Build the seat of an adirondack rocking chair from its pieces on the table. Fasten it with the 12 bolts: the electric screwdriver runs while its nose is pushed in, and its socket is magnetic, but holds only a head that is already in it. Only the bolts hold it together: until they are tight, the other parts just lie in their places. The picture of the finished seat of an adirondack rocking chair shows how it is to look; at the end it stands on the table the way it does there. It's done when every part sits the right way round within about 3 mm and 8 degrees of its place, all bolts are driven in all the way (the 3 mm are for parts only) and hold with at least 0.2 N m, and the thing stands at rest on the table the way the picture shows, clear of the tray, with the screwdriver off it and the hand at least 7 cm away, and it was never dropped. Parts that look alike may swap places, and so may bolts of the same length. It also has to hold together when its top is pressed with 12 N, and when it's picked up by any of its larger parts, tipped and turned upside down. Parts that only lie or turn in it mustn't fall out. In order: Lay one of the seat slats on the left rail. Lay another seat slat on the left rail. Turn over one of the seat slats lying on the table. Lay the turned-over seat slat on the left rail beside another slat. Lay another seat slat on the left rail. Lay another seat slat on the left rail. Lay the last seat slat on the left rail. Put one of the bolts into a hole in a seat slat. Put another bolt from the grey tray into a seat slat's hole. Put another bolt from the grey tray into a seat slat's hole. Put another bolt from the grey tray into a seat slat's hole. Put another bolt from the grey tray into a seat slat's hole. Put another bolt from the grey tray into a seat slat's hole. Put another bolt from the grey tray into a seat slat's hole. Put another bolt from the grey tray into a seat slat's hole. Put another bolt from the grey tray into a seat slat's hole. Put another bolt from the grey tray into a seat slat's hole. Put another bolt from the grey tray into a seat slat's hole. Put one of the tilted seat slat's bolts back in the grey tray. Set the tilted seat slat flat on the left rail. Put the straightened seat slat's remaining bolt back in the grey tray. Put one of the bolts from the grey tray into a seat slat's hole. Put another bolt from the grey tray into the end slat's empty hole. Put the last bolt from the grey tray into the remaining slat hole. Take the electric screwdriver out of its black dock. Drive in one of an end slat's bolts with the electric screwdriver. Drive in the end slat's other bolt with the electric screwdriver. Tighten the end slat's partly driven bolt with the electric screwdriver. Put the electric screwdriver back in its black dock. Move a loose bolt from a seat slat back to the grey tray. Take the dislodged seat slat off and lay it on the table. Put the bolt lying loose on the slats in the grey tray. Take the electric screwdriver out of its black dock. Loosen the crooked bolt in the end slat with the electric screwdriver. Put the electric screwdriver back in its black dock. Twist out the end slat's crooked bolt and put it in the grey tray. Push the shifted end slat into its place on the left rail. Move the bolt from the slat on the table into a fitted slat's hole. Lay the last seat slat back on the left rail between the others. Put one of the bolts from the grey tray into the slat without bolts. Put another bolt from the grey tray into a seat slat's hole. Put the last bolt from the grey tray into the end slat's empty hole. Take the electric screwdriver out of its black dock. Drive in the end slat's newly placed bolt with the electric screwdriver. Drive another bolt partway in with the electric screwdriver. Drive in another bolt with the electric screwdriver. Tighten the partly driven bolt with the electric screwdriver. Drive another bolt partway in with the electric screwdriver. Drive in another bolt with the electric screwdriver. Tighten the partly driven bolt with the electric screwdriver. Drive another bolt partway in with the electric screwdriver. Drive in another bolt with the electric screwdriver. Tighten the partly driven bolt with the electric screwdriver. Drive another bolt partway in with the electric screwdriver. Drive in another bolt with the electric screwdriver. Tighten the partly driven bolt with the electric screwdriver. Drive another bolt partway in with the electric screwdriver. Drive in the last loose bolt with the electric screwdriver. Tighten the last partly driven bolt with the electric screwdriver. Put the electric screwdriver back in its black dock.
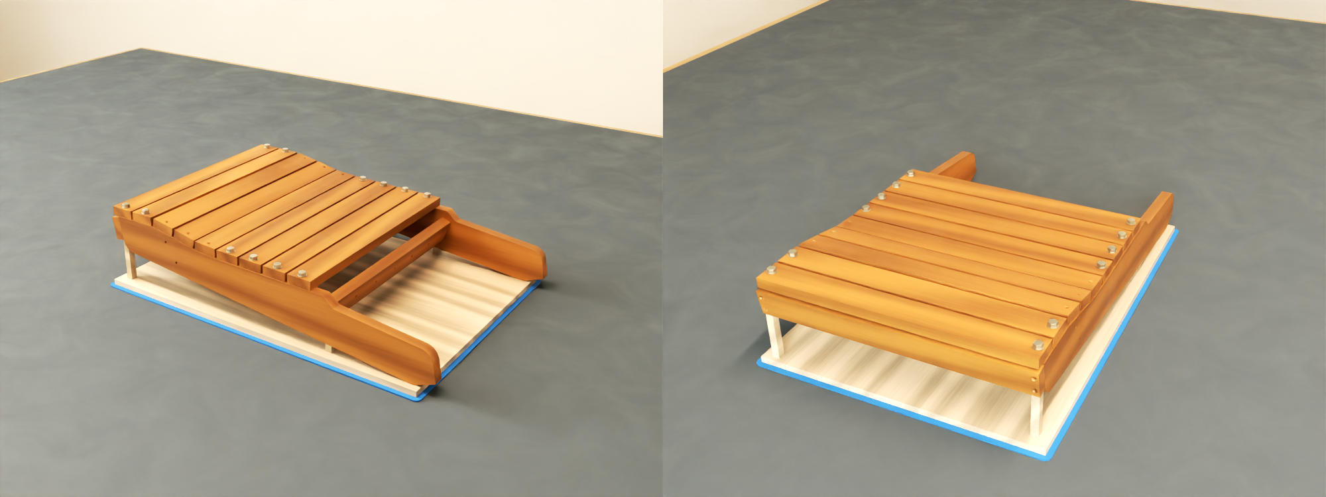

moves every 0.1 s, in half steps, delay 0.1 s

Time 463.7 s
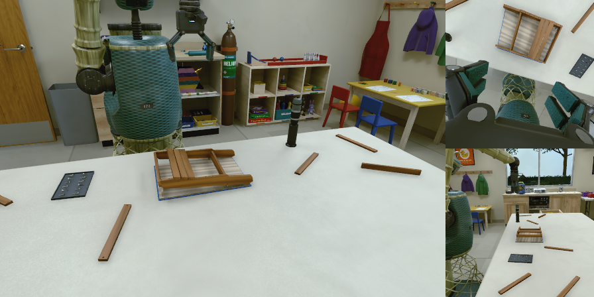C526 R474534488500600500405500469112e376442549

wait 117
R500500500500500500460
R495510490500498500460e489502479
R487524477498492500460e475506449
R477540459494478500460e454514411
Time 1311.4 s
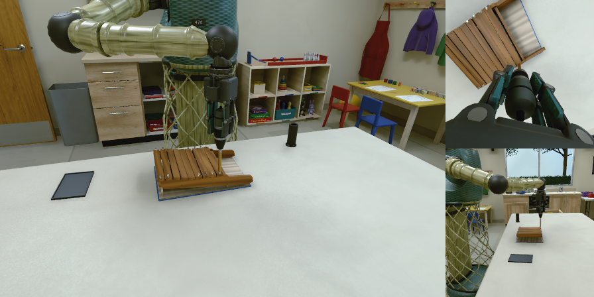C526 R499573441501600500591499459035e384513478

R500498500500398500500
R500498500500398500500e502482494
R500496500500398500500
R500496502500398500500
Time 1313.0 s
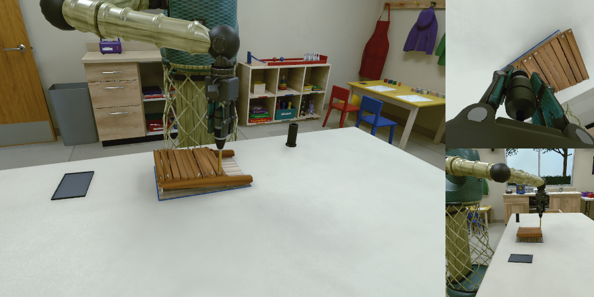C526 R499573440499600501417499556035e386497474

R500496500500398500500e500488498
R500496500500398500500
R500498500500398500500
R502496500500410500500e500490500
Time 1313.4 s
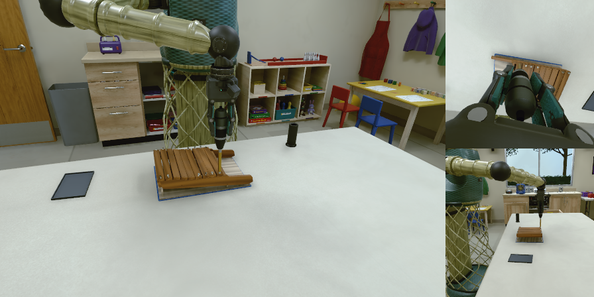C526 R499573440499600500401499484035e386495473

R502496502500430500500
R500498502500458500500
R500502502500482500500
R500502500
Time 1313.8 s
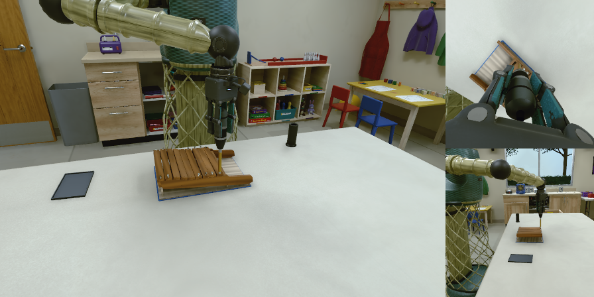C526 R499574441499600499430499429035e386493473

R500502500
hold
R498498502
hold
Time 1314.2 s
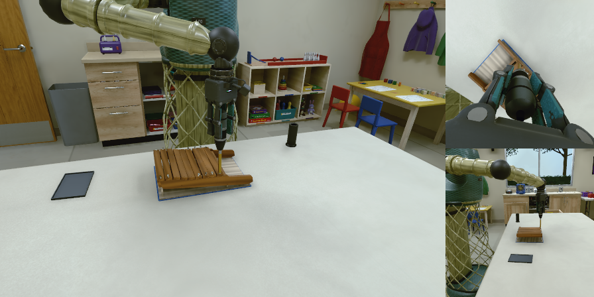C526 R499574440499600499431499428035e386493473

R498498500
R500498498
R502498496
R504498498
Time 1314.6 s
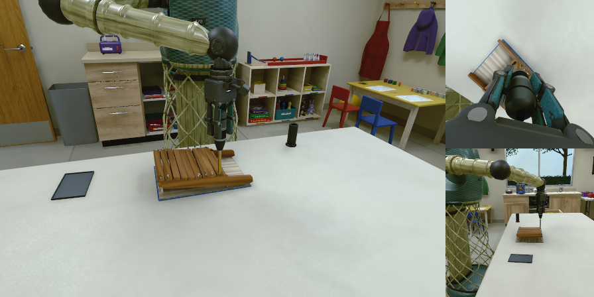C526 R499575440500600499431499428035e385493473

R504496500
R504496504
R502498504
R500498504
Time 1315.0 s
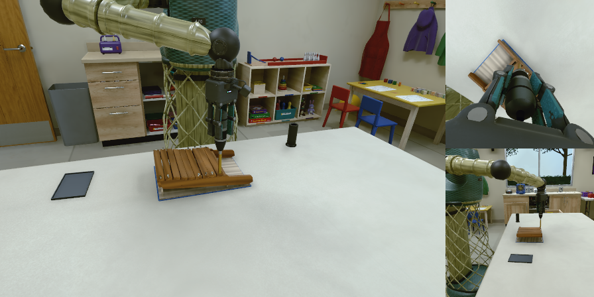C526 R499575440499600500431499428035e387493473

R498498502
hold
R498498500
R498498498
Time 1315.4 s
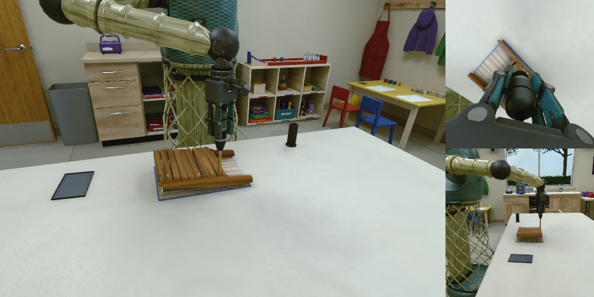C526 R499575441499600499431499428035e386493473

R500498498
R502500500
hold
R500500502500512500500
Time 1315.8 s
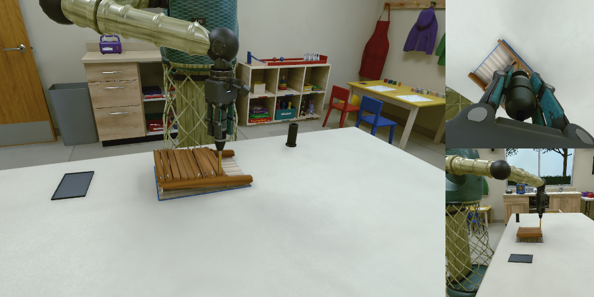C526 R499575440500600500431499428035e386493473

R500500500500534500500
R500500500500562500500e498514502
R500500500500586500500
R500500502498600500500
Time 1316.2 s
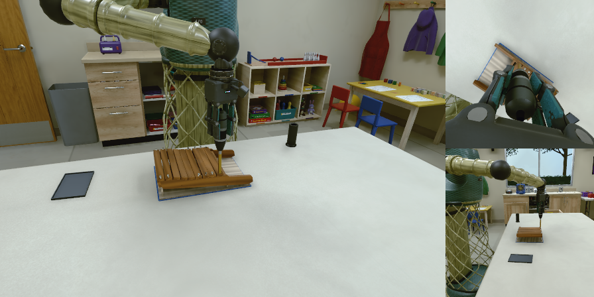C526 R499575440499600500419499441035e386494473

R500500500500602500500e500516502
R500500500500602500500
R500500500500604500500
R500500500500602500500e500518502
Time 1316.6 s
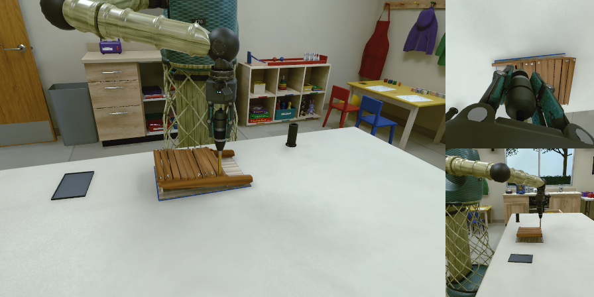C526 R499575440499600500402499520035e386497474

R502500500500602502500
R500500502500602502500
R500500502500604500500e496518504
R500500502500604500500
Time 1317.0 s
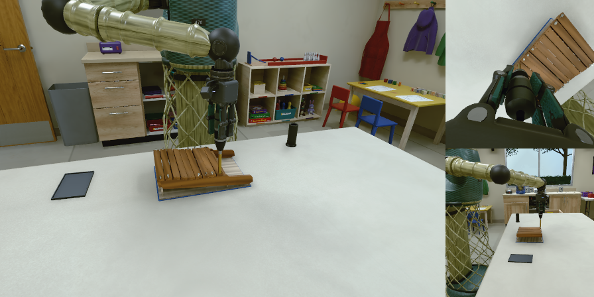C526 R499575440499600501444499583035e385500474

R500500500500604500500e498522504
R500500500502602500500
R500500500500602500500
R500500500500602500500e496520506
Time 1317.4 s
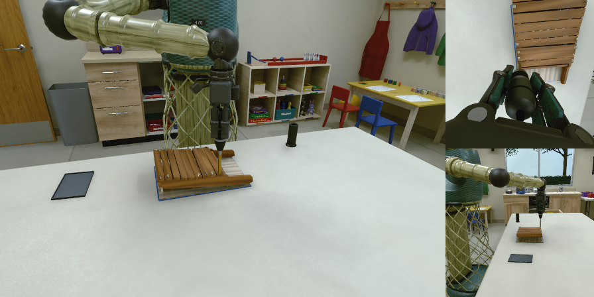C526 R499575440500600501518499598035e385504475

R500500500500602500500
R500500500500602500500
R500500500500604500500e496524506
R500500502500602500500
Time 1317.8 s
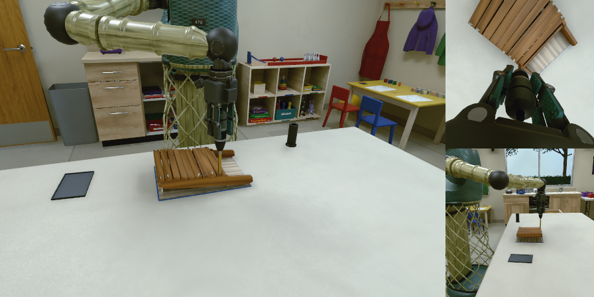C526 R499575440501600501581499559035e384507476

R500500502500602500500
R500500500500602500500e500524508
R500500500500602500500
R502500502500602500500
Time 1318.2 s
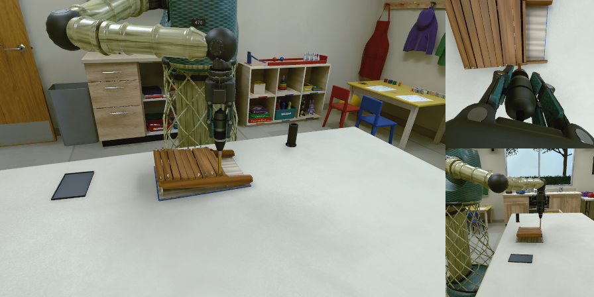C526 R499575440501600500599499486035e384513478

R502500502500602500500e502526506
R502500502500604500500
R500500500500592500500
R500500500500574500500e502522508
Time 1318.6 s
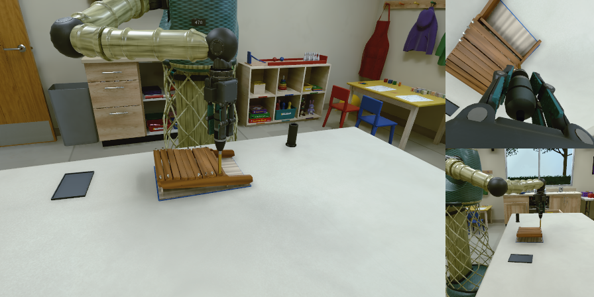C526 R499575441500600499568499427035e384518479

R500500500500550500500
R500500502500524500500
R500500500500506500500
hold
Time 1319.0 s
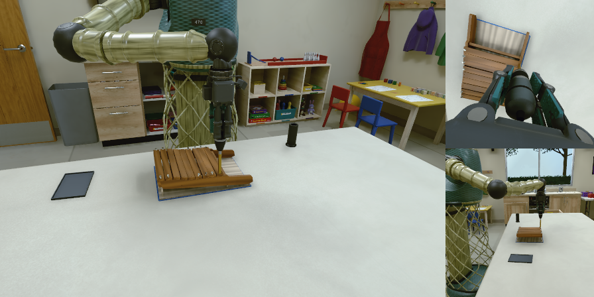C526 R499575440500600499526499404035e385521480

hold
hold
hold
hold
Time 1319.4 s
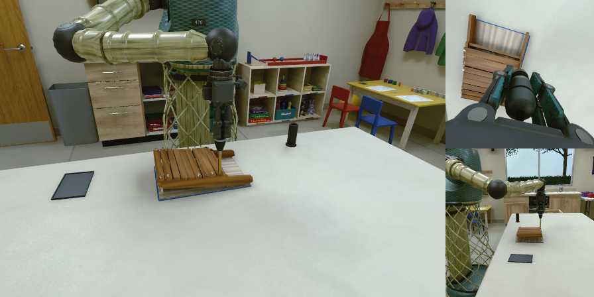C526 R499575440500600499526499403035e385521480

hold
hold
hold
hold
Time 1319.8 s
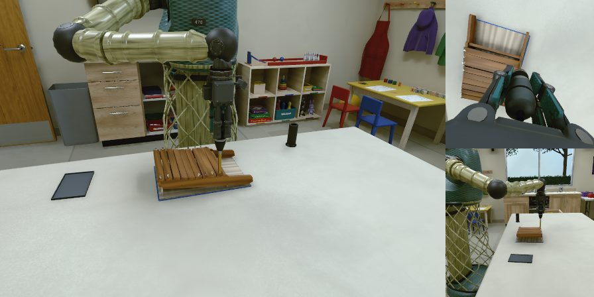C526 R499575441500600499526499403035e385521480

hold
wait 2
R500498500500498500500
R500494500500494500500
R500490500
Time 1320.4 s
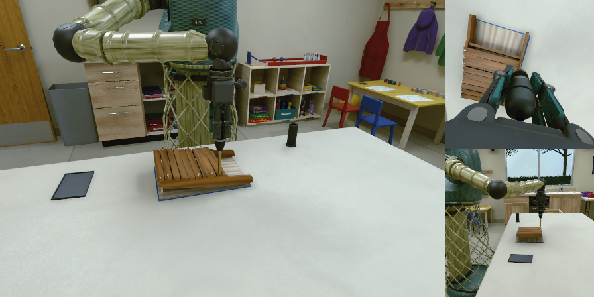C526 R499575440500600499526499404035e385521480

R502486500
R502486502
hold
hold
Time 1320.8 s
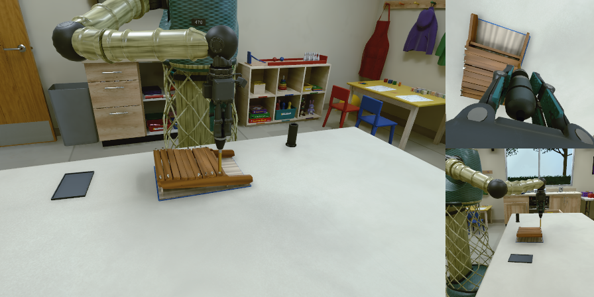C526 R499573441500600499528499404035e385520480

hold
hold
R500496500500498500500
R500496500500482500500
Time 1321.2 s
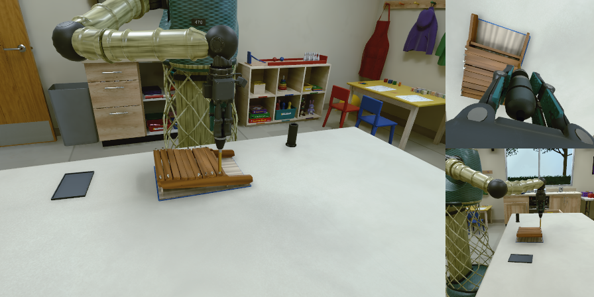C526 R499573441500600499528499404035e385520480

R500498500500460500500
R500498500500434500500e496486496
R500498502500412500500
R500498502500400500500
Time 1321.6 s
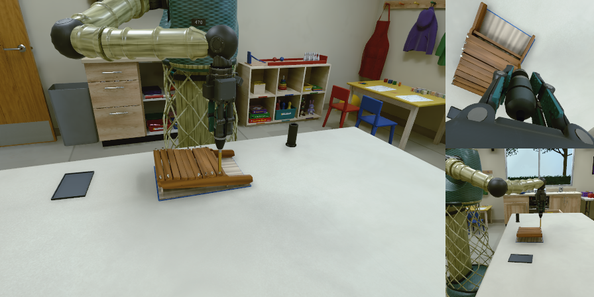C526 R499573440500600500555499416035e384518479

R500496500500398498500e498476494
R502496500500398498500
R500496500500398500500e500480494
R500496500500398500500
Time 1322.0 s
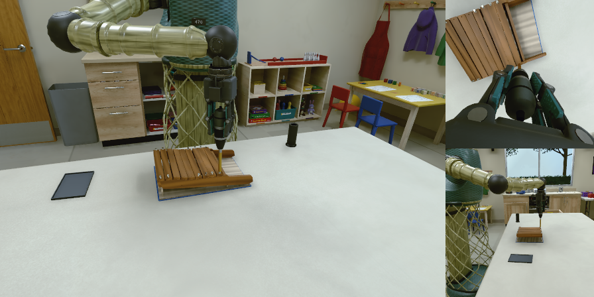C526 R499573441501600500597499477035e384512478

R500498502500398500500
R500496500500398500500e502480494
R500496500500398500500
R502498502500398500500
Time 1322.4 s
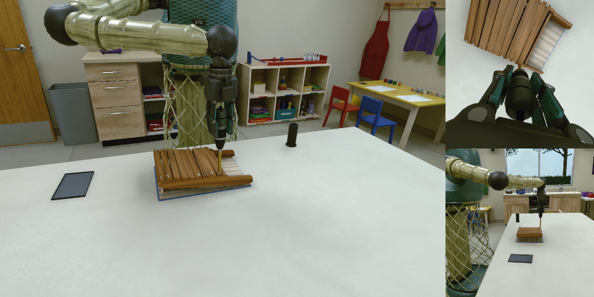C526 R499573440501600500586499550035e384508476

R502496500500400500500e504482496
R500496500502398500500
R500498500502398500500
R500496500500396500500e502484496
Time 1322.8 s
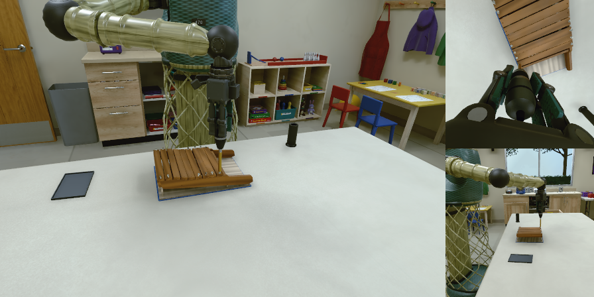C526 R499573440500600501528499596035e385504475

R500496502500396500500
R500498502500398500500
R500496500500400500500e502486498
R500496500500398500500
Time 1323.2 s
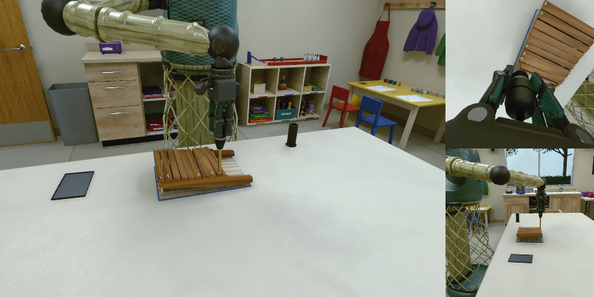C526 R499573440499600501461499592035e385500474

R500498502500398500500
R502498502500398500500e502486498
R500498502500398500500
R500498500500398500500e500488498
